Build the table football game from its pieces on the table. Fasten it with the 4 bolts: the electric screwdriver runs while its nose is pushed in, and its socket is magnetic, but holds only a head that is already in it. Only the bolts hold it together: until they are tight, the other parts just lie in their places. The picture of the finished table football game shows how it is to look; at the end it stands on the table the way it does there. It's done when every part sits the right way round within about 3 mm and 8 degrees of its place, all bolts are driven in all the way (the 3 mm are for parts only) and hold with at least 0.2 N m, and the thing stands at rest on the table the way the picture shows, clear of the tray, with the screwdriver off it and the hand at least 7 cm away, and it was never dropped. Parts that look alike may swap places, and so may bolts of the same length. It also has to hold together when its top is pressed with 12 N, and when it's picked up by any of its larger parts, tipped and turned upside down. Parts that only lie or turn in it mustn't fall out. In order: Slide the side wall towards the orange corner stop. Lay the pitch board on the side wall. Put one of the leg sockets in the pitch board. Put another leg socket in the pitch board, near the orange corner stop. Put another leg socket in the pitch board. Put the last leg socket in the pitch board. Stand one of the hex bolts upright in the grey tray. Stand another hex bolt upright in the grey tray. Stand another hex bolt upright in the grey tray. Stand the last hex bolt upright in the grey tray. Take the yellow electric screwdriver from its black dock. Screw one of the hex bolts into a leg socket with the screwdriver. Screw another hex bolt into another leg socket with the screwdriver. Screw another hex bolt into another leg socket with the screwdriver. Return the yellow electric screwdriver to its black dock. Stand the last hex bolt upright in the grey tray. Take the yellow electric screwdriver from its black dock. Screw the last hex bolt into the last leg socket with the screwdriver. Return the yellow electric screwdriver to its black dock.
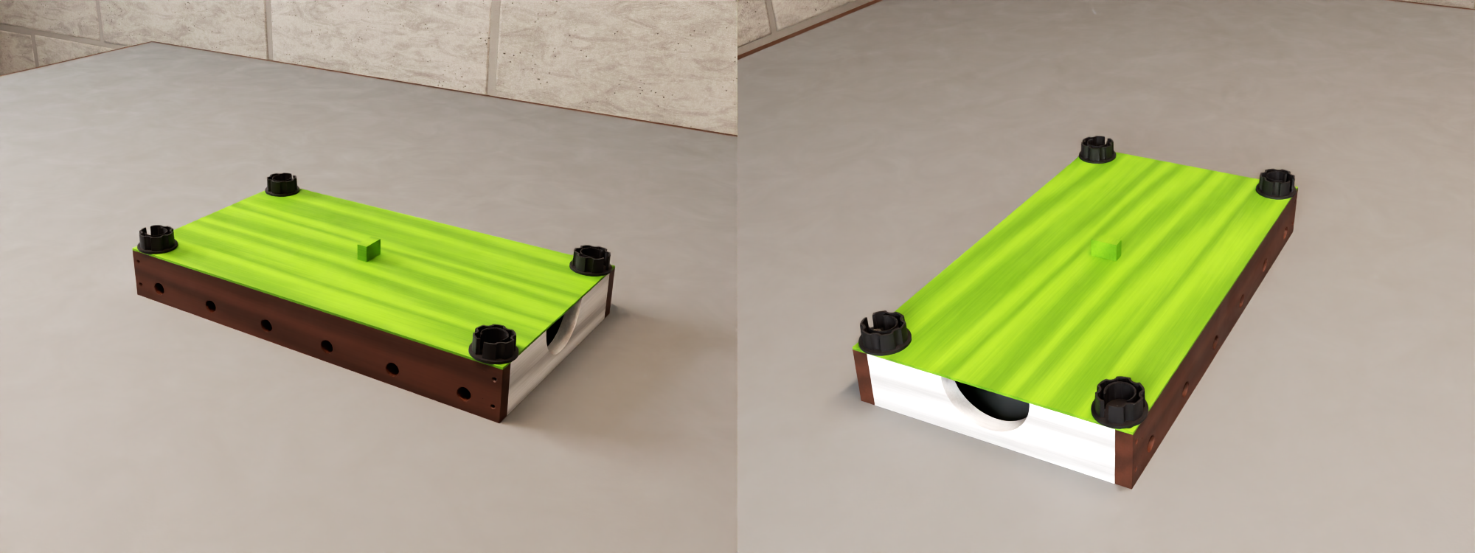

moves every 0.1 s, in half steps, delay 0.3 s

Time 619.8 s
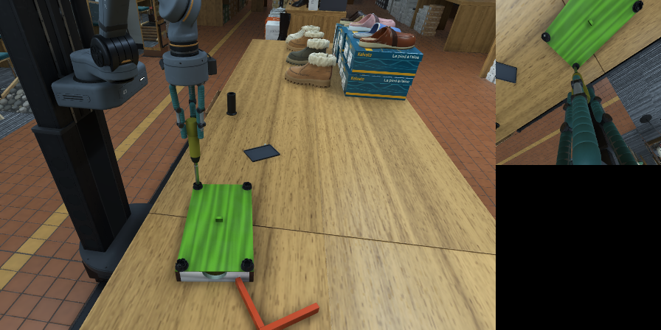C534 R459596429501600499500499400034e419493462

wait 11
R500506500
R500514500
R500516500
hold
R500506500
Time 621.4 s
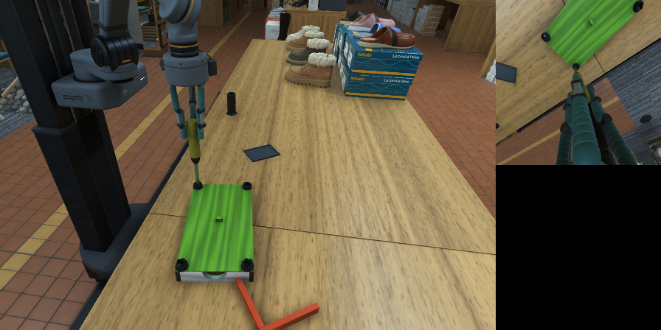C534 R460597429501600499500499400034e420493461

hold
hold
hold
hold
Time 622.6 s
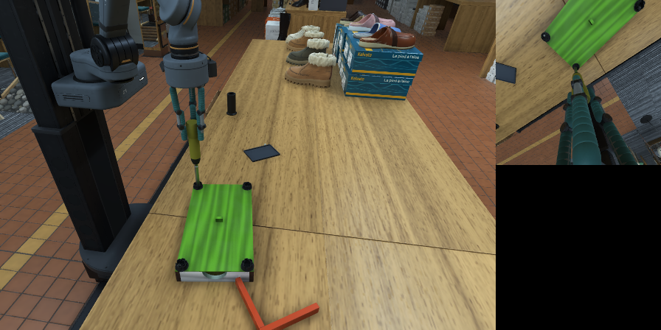C534 R460598429501600499500499400034e420493461

hold
hold
R500506500
hold
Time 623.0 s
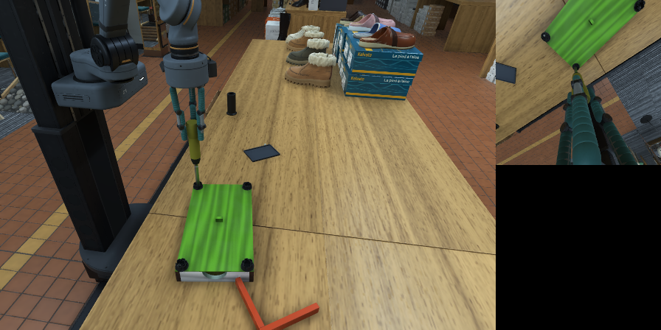C534 R460598429501600499500499400034e420493461

hold
R501506498
hold
R500506500
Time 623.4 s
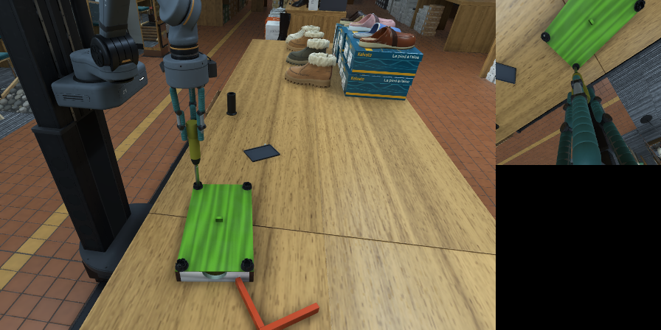C534 R460598429501600499500499400034e420493461

R500506500
hold
hold
hold
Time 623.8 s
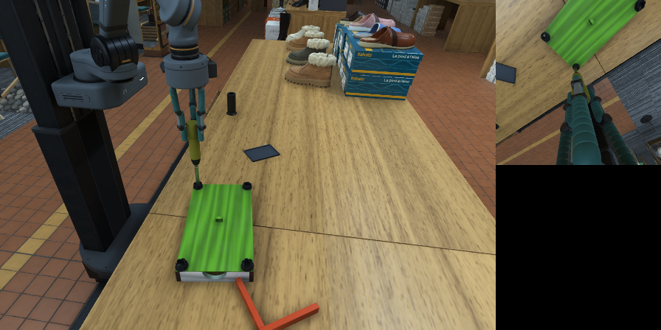C534 R460598429501600499500499400034e420493461

R500506500
hold
hold
R501506498
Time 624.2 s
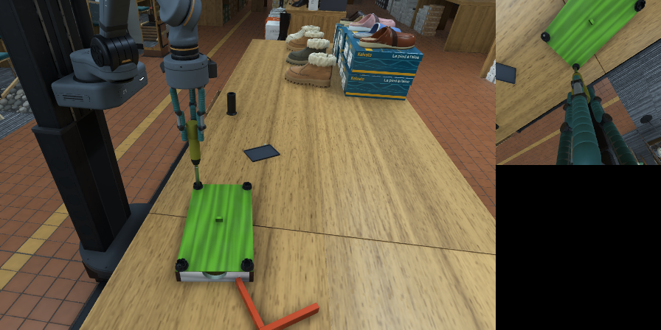C534 R460598429501600499500499400034e420493461

hold
hold
R498506499
hold
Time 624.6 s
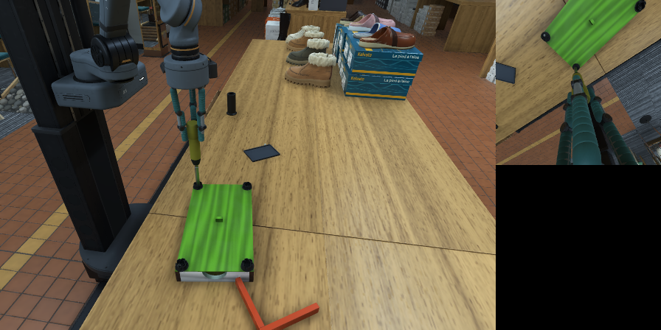C534 R460599429501600499500499400034e420493461

hold
hold
hold
hold
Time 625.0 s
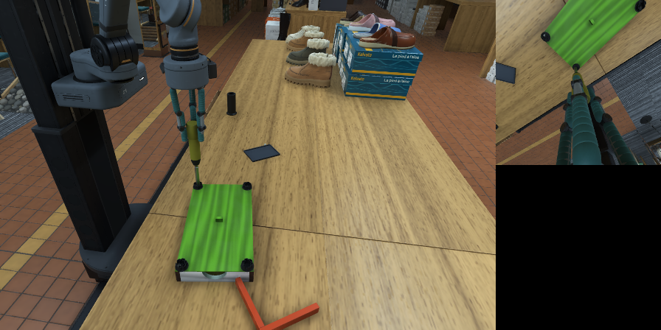C534 R460599429501600499500499400034e420493461

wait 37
R500504500
R498498499
R498496493504500499500
R498498480511500499500
R499502470516502501500
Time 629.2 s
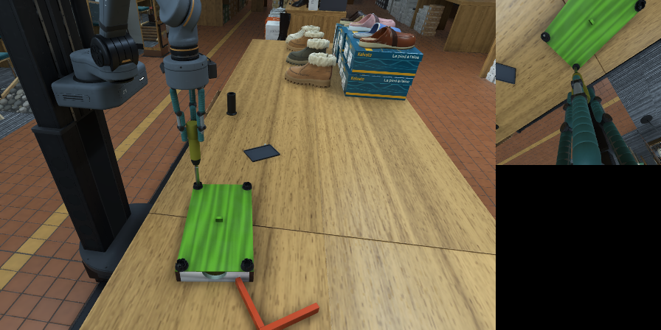C534 R460599429501600499500499400034e420493461

R501502463521502500500
R501502456523500501500
R502504454523500499500
R503506457523502499500
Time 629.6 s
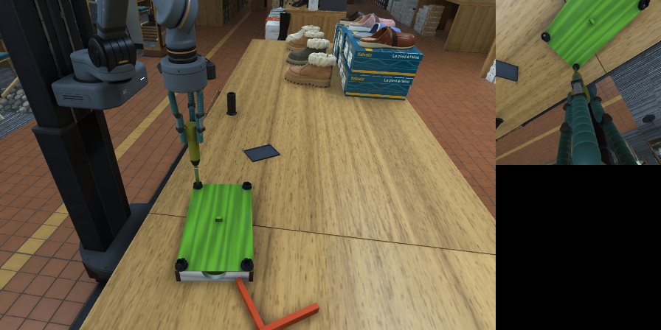C534 R459598425501600507499507400034e421495455

R503506457521502498500
R502508461520500498500
R502510467516500497500
R501508477513502498500
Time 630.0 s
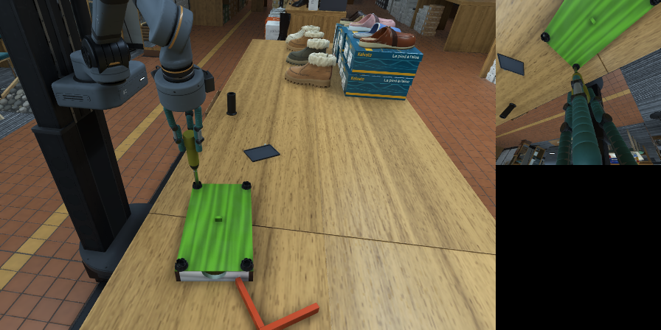C534 R460599416500596527499527404034e425505438

R500506485509502499500
R501502490504500499500
R502496494
R501494496
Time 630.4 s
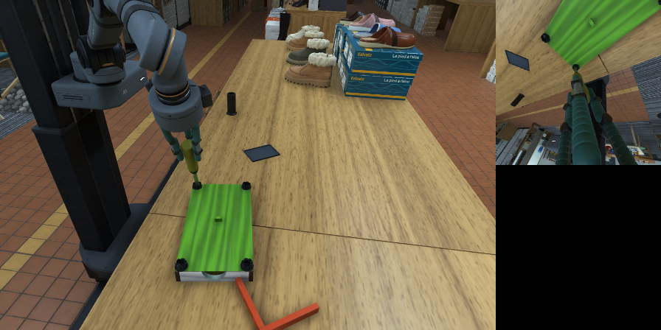C534 R460601410500591541499541409034e426517425

R501490498
R499484496
R499476496498502499500
R499468504494500500500
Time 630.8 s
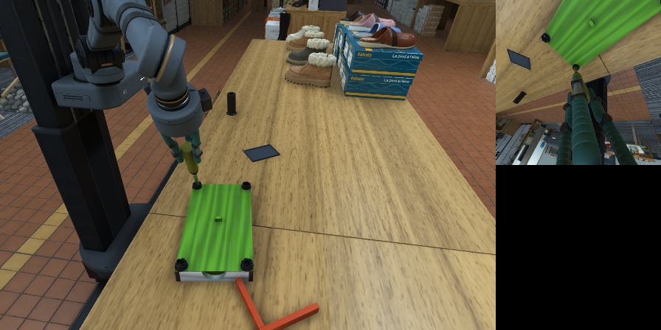C534 R460601408500590543499543410034e427520423

R498462518485500500500
R499458531477500499500
R498458539475500499500
R497466535481500500500
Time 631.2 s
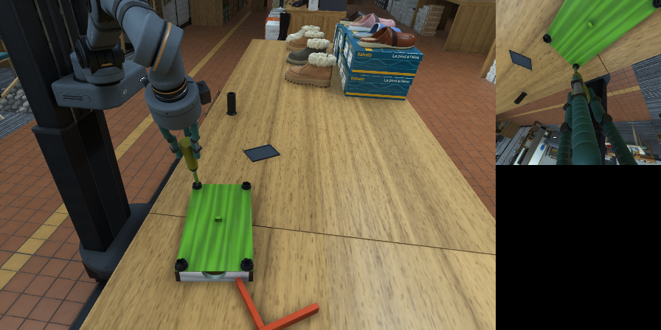C534 R460597408501591540499540409034e425517424

R497478524489500501500
R498488512493498502500
hold
hold
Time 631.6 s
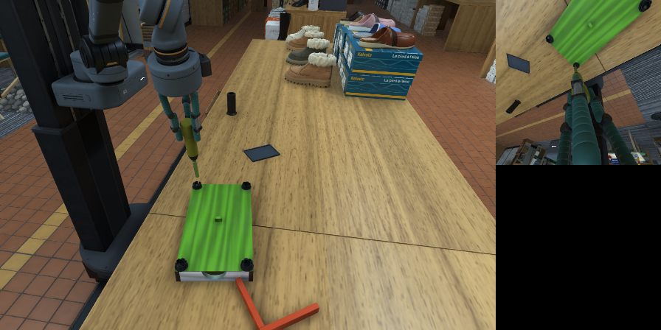C534 R460589415502597524499524403034e421502440

hold
hold
hold
hold
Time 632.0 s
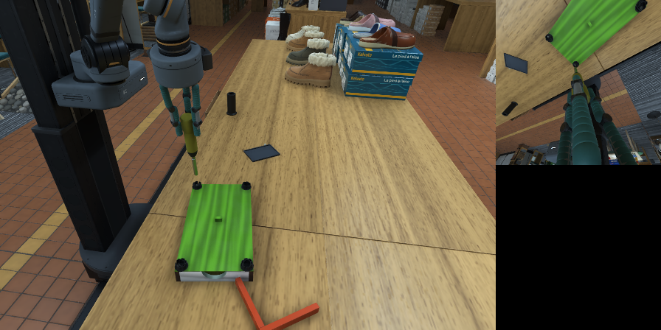C534 R460587417501598521500521402034e421500443

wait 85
R499498502
R503498511
R508496528
R517494553498500499500
R524492577496500501500
